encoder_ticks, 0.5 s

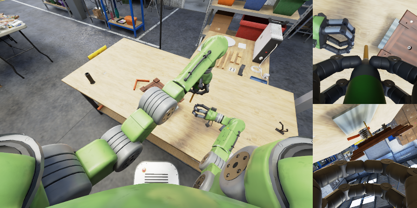R joints 43 -16 46 55 119 -119 -117, 495 -254 139, 57 80 -19, -66 59 47, 0, tips 18 -6 130, 18 5 130, -18 7 130, -18 -7 130. L joints -44 50 47 13 54 -140 -12, 508 -220 305, 0 -2 -100, 34 94 -2, 9, tips 19 13 129, 18 -12 130, -18 -9 129, -18 11 129. Torso joints 713. Base. Camera 104 -2 787, 54 1 -84, 1 -100 0
2542,1868,2575,2671,3399,691,715,0,18,-6,130,18,5,130,-18,7,130,-18,-7,130,1546,2620,2581,2192,2667,456,1917,9,19,13,129,18,-12,130,-18,-9,129,-18,11,129,713,0,0,2048

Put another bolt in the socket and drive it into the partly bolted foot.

2480,1878,2487,2710,3485,757,345,0,18,-4,128,18,0,127,-18,1,127,-18,-1,127,1546,2619,2583,2192,2667,455,1918,0,18,0,120,18,12,111,-18,12,112,-18,-12,112,713,0,0,2048
